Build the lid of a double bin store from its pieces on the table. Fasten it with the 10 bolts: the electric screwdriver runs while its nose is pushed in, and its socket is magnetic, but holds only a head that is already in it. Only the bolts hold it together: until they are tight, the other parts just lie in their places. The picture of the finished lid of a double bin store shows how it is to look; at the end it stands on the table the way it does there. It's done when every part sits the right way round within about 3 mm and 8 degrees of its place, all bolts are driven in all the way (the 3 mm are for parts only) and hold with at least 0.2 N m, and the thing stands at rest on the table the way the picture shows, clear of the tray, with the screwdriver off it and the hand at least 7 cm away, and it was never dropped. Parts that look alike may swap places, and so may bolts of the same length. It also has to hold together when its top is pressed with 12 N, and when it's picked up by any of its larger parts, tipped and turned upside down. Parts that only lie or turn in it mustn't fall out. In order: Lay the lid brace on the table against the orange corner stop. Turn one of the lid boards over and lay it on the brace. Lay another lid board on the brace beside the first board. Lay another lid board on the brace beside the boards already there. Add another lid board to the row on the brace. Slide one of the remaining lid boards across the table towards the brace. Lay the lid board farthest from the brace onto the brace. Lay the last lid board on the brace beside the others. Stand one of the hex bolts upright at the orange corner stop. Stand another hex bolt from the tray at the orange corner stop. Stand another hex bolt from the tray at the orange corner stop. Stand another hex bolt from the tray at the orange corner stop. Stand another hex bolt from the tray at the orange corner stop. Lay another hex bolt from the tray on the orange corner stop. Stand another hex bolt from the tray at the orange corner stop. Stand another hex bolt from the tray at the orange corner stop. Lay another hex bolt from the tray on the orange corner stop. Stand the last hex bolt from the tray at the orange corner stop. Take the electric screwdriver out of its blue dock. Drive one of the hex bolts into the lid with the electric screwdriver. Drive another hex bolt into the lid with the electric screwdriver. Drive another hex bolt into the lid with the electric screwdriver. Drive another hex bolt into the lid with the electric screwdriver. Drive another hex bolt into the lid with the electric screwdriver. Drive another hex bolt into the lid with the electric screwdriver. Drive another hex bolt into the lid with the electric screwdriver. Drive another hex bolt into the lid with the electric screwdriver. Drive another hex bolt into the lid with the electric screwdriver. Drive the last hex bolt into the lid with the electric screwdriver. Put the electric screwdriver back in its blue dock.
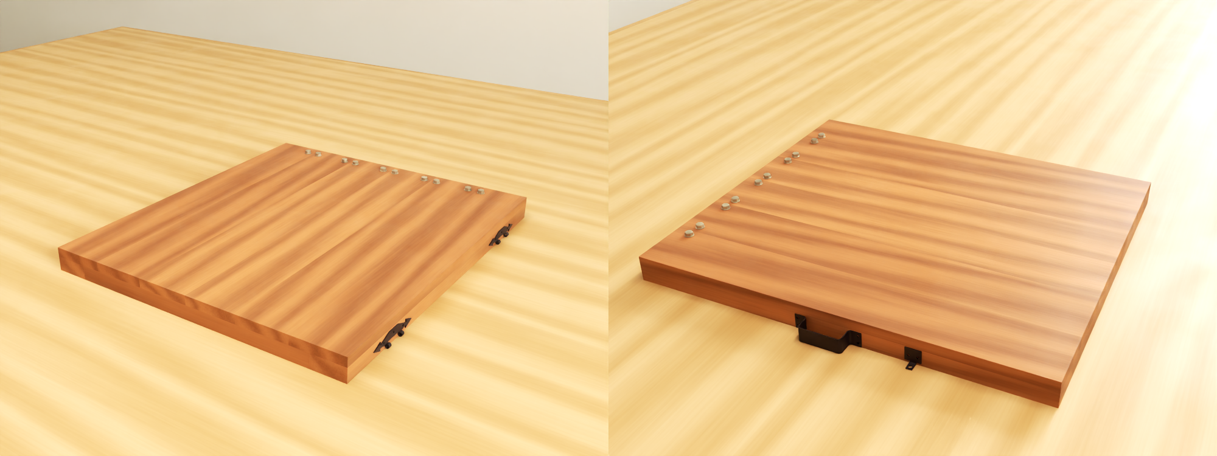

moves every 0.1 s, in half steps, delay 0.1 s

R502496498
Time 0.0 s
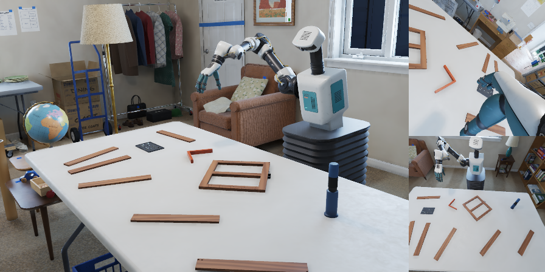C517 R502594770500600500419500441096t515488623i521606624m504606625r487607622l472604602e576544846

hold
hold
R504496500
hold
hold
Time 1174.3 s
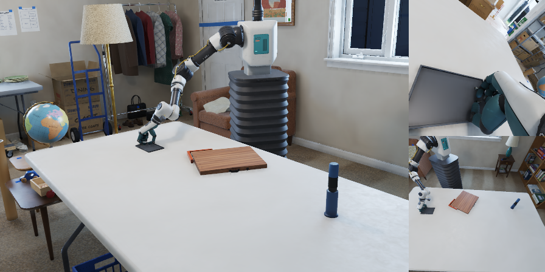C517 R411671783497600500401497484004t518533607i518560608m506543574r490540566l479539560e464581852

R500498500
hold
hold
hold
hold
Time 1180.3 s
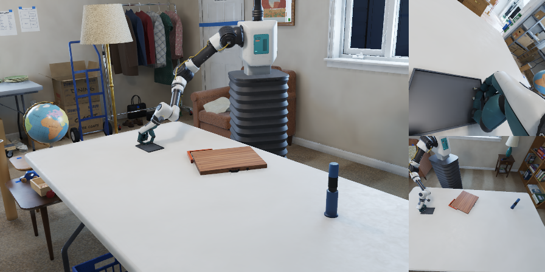C517 R410671783496600499401496487000t518540605i519553607m507544564r490541557l478541552e465582852

R502498500
Rm500501499r499501499
Rr499501499
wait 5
Ri501495497
hold
hold
hold
R504494500
R504492500
R504488498
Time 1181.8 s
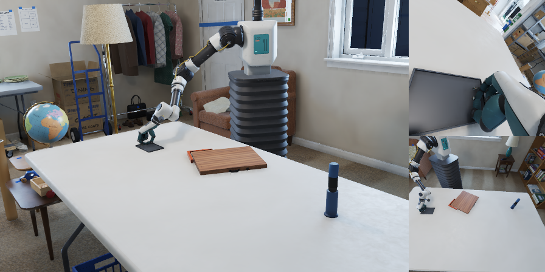C517 R410671783496600499401496487000t518540605i519553607m507545563r490543556l478542551e464582852

R502482498t500501500i501497499l500500501
R502476498m500500502r500500501l501499502
R502472498t500502499i501497498r500500502
R506468494t500504498i500496497r500500501
R513462487t500505498i500495497
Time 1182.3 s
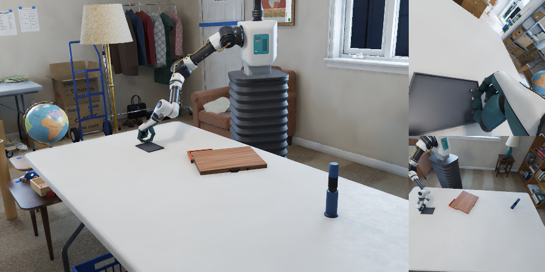C517 R411666783496600499401496487000t518540605i519553607m507545564r490542558l479541552e460576852

R528458476m500500499l500501499
R546458461502498498500i501495497r500501499
R561462448
R572468439500498500500m500500499r500501499
R576478437500498500500r500500499
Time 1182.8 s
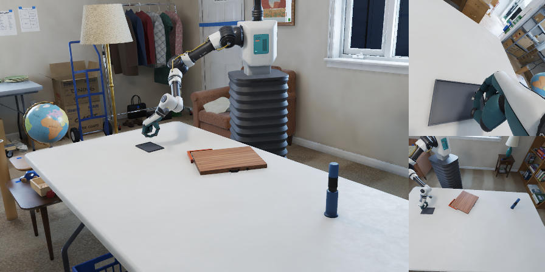C517 R422657773496600500401496486000t518540605i519553607m507545563r490543557l478542551e459573850

R576484435
R578488433500498500500
R582490432500498500500
R582494434500496500500
R582498436
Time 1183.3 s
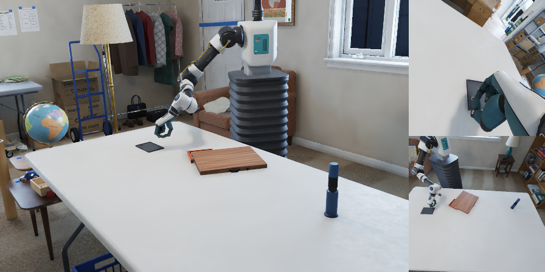C517 R442655757497600499401497484000t518540605i519553607m507545563r490543556l478542551e475594841

R580500439
R578502439500498500500
R574504439
R568506443500498500500
R561506450
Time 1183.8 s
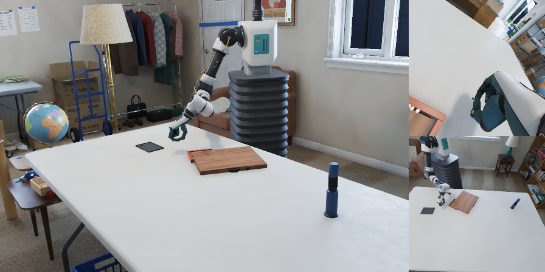C517 R461656742497600500402497482000t518540606i519553607m507545563r490543556l478542551e496607827

R553506454500498500500
R546508461
R540510467498498500500
R532512476
R525512482
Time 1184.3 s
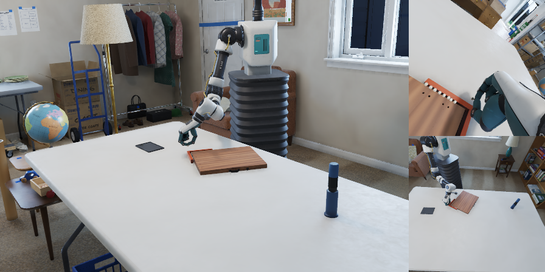C517 R472659732497600500402497481000t518540606i519553607m507545563r490543556l478542551e509609818

R515512489
R510508495
R506504500
hold
hold
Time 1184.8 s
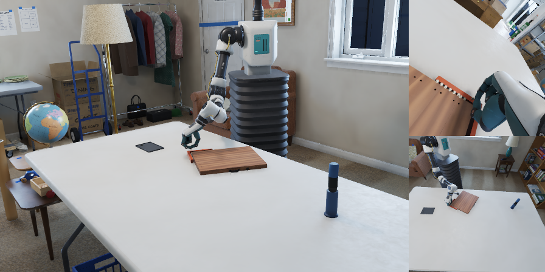C517 R474661731497600499402497481000t518540606i519553607m507545563r490543556l478542551e511610816

hold
hold
hold
hold
hold
Ri501494496
hold
hold
hold
hold
hold
hold
hold
hold
hold
hold
Rt501504498
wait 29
R500500502
R500510504i501495497
R500520506500502502500t501503499
R502520504
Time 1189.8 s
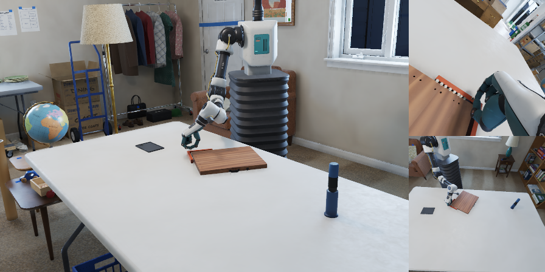C517 R474663731497600499402497481000t518540606i519553607m507545563r490543556l478542551e512610816

R502514502
Ri501496497
hold
R502498502
hold
